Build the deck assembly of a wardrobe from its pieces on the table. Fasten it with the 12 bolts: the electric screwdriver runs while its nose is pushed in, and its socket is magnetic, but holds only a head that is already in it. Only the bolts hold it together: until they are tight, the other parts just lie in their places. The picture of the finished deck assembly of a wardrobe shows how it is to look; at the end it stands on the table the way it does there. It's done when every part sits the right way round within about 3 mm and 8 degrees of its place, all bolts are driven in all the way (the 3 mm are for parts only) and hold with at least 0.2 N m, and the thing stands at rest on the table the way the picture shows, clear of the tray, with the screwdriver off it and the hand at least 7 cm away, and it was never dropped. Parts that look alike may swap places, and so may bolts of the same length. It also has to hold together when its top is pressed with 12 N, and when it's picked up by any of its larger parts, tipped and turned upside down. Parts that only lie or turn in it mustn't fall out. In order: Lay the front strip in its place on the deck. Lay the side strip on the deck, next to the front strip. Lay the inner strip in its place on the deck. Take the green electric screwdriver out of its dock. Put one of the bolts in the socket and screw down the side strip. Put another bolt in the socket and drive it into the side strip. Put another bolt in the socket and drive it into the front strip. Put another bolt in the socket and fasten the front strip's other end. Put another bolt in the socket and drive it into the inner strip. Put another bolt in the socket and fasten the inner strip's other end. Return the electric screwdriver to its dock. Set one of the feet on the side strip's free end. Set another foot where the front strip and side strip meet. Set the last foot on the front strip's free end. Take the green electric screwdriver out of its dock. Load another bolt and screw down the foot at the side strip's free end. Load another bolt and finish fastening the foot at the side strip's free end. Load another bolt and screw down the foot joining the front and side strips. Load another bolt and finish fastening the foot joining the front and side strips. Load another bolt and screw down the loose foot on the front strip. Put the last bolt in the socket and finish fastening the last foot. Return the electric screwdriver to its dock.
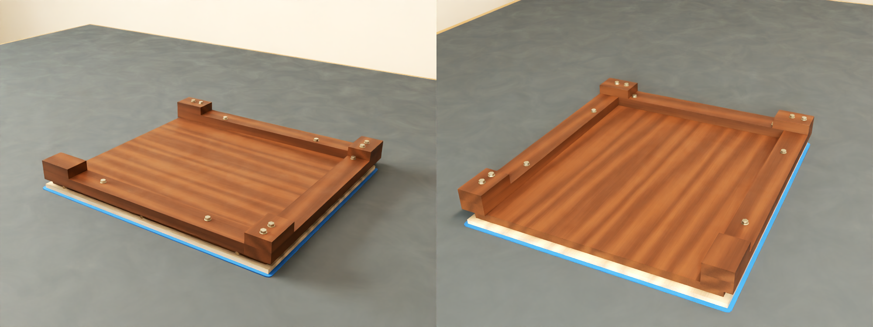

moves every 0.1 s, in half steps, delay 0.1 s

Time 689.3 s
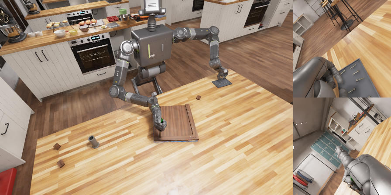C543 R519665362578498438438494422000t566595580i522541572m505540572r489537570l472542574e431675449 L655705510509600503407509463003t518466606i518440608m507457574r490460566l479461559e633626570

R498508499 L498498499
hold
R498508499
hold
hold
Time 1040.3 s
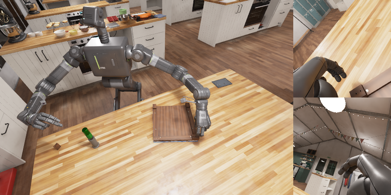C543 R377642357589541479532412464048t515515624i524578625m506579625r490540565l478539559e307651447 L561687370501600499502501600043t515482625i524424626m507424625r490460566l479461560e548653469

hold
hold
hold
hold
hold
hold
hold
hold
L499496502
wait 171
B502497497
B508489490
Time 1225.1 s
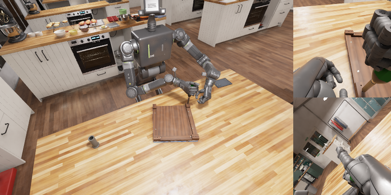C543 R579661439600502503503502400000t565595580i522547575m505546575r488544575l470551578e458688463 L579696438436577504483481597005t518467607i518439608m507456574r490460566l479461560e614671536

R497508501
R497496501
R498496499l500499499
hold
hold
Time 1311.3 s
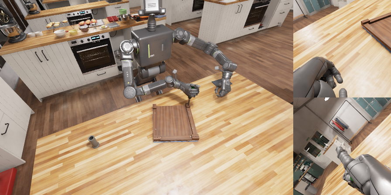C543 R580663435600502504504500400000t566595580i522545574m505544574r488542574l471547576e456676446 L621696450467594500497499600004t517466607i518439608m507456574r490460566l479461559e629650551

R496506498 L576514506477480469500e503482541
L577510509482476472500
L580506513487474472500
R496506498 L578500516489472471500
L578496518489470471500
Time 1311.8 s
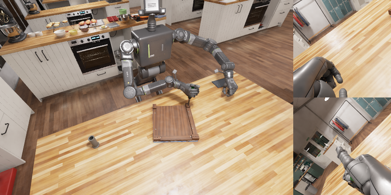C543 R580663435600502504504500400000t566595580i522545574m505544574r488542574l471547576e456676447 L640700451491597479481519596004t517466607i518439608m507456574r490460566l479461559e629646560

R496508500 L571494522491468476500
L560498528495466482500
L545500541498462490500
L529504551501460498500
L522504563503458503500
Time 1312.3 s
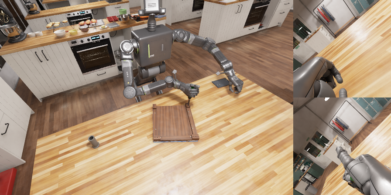C543 R580663435600502504504500400000t566595580i522545574m505544574r488542574l471547576e455676447 L657700457514596474461529587004t517466607i518439608m507456574r490460566l479461559e628647566

L518504566506458507500
L518504566505460509500
L518504566507458510500
L516504565507458510500
L516504565507458510500
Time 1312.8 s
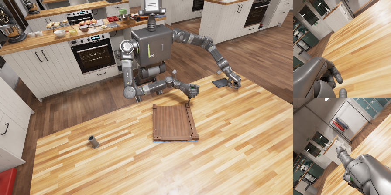C543 R580663435600502504504500400000t566595580i522545574m505544574r488542574l471547576e455676447 L662701473516597482432524570004t517466607i518439608m507456574r490460566l479461559e626646575

L516506565505460509500
R498508499 L517506567505458509500
L516506567505458509500
L518504566507458510500
L518506566507458510500
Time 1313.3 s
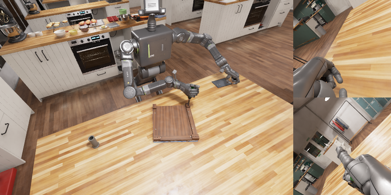C543 R580663435600502504504500400000t566595580i522545574m505544574r488542574l471547576e455676447 L666703489513599491411516543004t517466607i518439608m507456574r490460566l479461559e625642580

R497508497 L518506566507460510500
L517506563505462509500
L515506558505464509500e498490510
L512504545504470506500
R496508498 L508502530503480503500
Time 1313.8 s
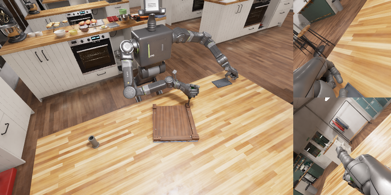C543 R580663435600502504504500400000t566595580i522545574m505544574r488542574l471547576e455676447 L671705505507600498401507512004t517466607i518439608m507456574r490460566l479461559e624640583

L504500515
hold
hold
R496508498
hold
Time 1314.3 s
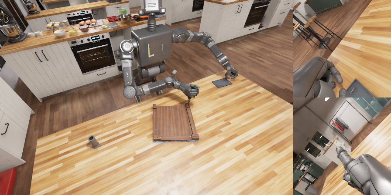C543 R579663435600502504504500400000t566595580i522545574m505544574r488542574l471547576e455676447 L672705509505600500400505504004t517466607i518439608m507456574r490460566l479461559e624639584

R498508499
hold
hold
R496508498
hold
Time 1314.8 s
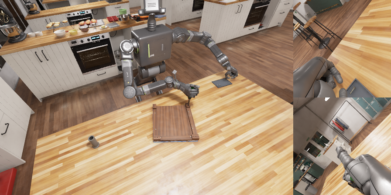C543 R580664435600502504504500400000t566595580i522545574m505544574r488542574l471547576e455676447 L672705509505600500400505504004t517466607i518439608m507456574r490460566l479461559e624639584

hold
hold
hold
hold
hold
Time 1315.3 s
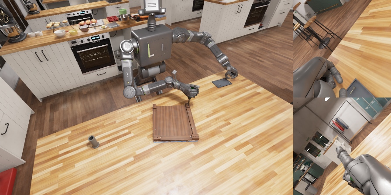C543 R579664435600502504504500400000t566595580i522545574m505544574r488542574l471547576e455677447 L672705509505600500400505504004t517466607i518439608m507456574r490460566l479461559e624639584

hold
R499508497
hold
hold
R496506498
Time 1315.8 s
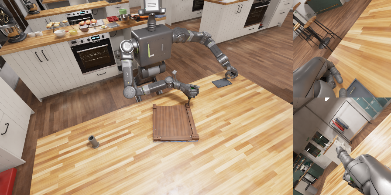C543 R580664435600502504504500400000t566595580i522545574m505544574r488542574l471547576e455677447 L672705509505600500400505504004t517466607i518439608m507456574r490460566l479461559e624639584

hold
hold
hold
Ri501500496m500500496r500500497
R496506498l500499499
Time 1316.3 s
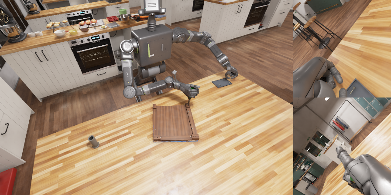C543 R580664435600502504504500400000t566595580i522545574m505544574r488542574l471547576e455676447 L672705509505600500400505504004t517466607i518439608m507456574r490460566l479461559e624639584

hold
hold
hold
hold
hold
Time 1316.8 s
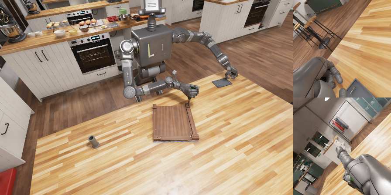C543 R579664435600502504504500400000t566595580i522544573m505544574r488542574l471546576e455677447 L672705509505600500400505504004t517466607i518439608m507456574r490460566l479461559e624639584

hold
hold
hold
hold
hold
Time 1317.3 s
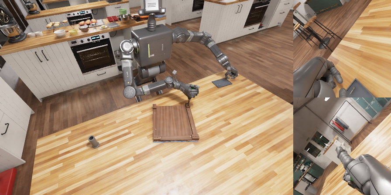C543 R579664435600502504504500400000t566595580i522544573m505544574r488542574l471546576e455677447 L672705509505600500400505504004t517466607i518439608m507456574r490460566l479461559e624639584

hold
hold
hold
hold
hold
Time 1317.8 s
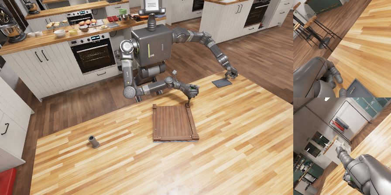C543 R579664435600502504504500400000t566595580i522544573m505544574r488542574l471546576e455677447 L672705509505600500400505504004t517466607i518439608m507456574r490460566l479461559e624639584

hold
hold
hold
hold
hold
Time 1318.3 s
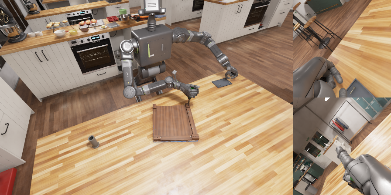C543 R579664435600502504504500400000t566595580i522544573m505544574r488542574l471546576e455677447 L672705509505600500400505504004t517466607i518439608m507456574r490460566l479461559e624639584

hold
hold
hold
hold
hold
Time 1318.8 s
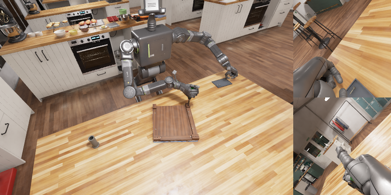C543 R579664435600502504504500400000t566595580i522544573m505544574r488542574l471546576e455677447 L672705509505600500400505504004t517466607i518439608m507456574r490460566l479461559e624639584

hold
hold
hold
hold
hold
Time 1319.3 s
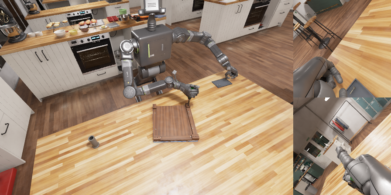C543 R579664435600502504504500400000t566595580i522544573m505544574r488542574l471546576e455677447 L672705509505600500400505504004t517466607i518439608m507456574r490460566l479461559e624639584

hold
hold
hold
hold
hold
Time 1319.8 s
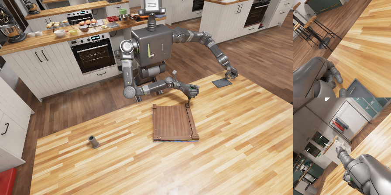C543 R579664435600502504504500400000t566595580i522544573m505544574r488542574l471546576e455677447 L672705509505600500400505504004t517466607i518439608m507456574r490460566l479461559e624639584

hold
hold
hold
hold
hold
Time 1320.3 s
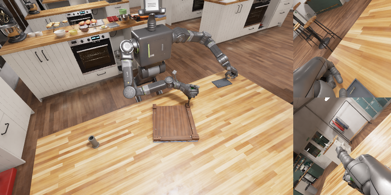C543 R579664435600502504504500400000t566595580i522544573m505544574r488542574l471546576e455677447 L672705509505600500400505504004t517466607i518439608m507456574r490460566l479461559e624639584

hold
hold
hold
hold
hold
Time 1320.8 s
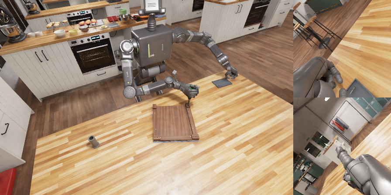C543 R579664435600502504504500400000t566595580i522544573m505544574r488542574l471546576e455677447 L672705509505600500400505504004t517466607i518439608m507456574r490460566l479461559e624639584

hold
hold
hold
hold
hold
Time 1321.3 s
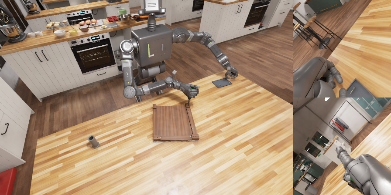C543 R579664435600502504504500400000t566595580i522544573m505544574r488542574l471546576e455677447 L672705509505600500400505504004t517466607i518439608m507456574r490460566l479461559e624639584

hold
hold
hold
hold
hold
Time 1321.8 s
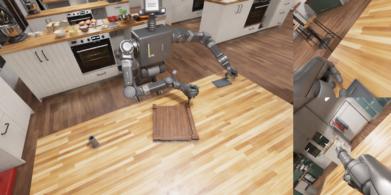C543 R579664435600502504504500400000t566595580i522544573m505544574r488542574l471546576e455677447 L672705509505600500400505504004t517466607i518439608m507456574r490460566l479461559e624639584

hold
hold
hold
hold
hold
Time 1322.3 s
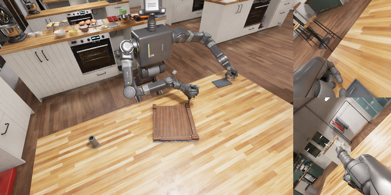C543 R579664435600502504504500400000t566595580i522544573m505544574r488542574l471546576e455677447 L672705509505600500400505504004t517466607i518439608m507456574r490460566l479461559e624639584

hold
hold
hold
hold
L498500499
